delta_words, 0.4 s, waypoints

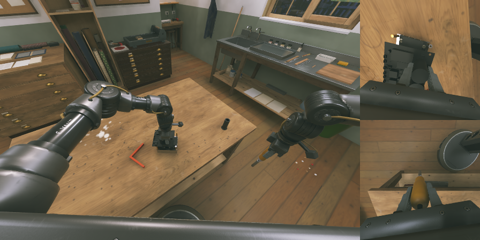R 412 522 258, 0 100 1, -69 1 -72, 34. L -80 655 414, -1 100 0, -1 0 -100, 34. Base. Camera 802, 0 75 66, 100 0 0

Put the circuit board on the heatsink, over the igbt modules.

R left 1 up 1 tipaway 0 close 34 L right 7 down 6 away 1 cw 1 close 34 B500500500
